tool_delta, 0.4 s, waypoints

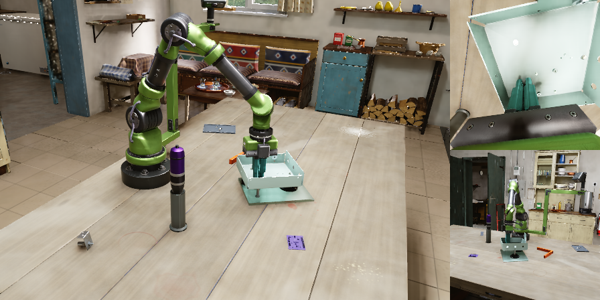R 122 523 983, 2 100 -4, 98 -1 19, 6. Camera 1361, 2 41 91, 100 -4 0

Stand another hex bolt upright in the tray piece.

R497498502502500500494
